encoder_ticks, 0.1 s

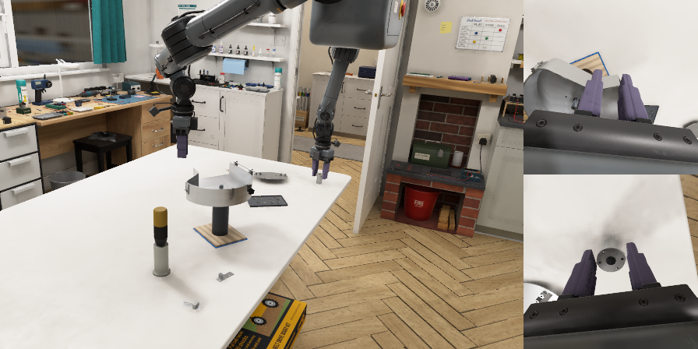R joints 33 57 -115 48 -11 14 29, 213 -623 41, -1 -1 -100, -95 31 0, 43. L joints 61 6 -83 57 -76 -26 -16, 501 23 252, 0 0 -100, 45 -89 0, 24. Torso joints 686. Base. Camera -234 1131 652, 36 -87 -33, -91 -40 6
2419,2700,736,2595,1920,2204,2377,43,2739,2112,1102,2700,1180,1753,1862,24,686,0,0,2048

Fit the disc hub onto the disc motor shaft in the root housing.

2419,2700,736,2596,1920,2204,2376,28,2739,2112,1102,2700,1180,1753,1862,24,686,0,0,2048
